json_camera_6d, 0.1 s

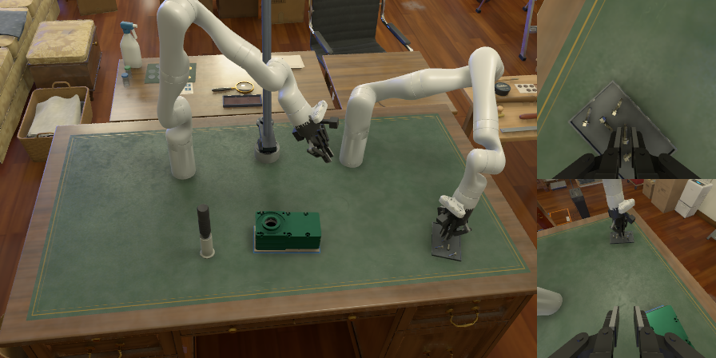R 181 -80 1560, 53 70 47, -31 68 -67, 19. L 600 180 1673, -14 75 65, -55 -60 58, 10. Camera 1349, 2 -70 -71
{"right": {"position": [0.181, -0.080, 1.560], "rotation": [0.791, -0.210, -0.575, -0.305, 0.678, -0.668], "gripper": 0.019}, "left": {"position": [0.600, 0.180, 1.673], "rotation": [-0.822, 0.276, -0.498, -0.552, -0.601, 0.578], "gripper": 0.010}}

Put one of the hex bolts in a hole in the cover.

{"right": {"position": [0.181, -0.080, 1.559], "rotation": [0.792, -0.210, -0.574, -0.305, 0.679, -0.668], "gripper": 0.019}, "left": {"position": [0.597, 0.189, 1.677], "rotation": [-0.821, 0.276, -0.499, -0.553, -0.600, 0.578], "gripper": 0.010}}
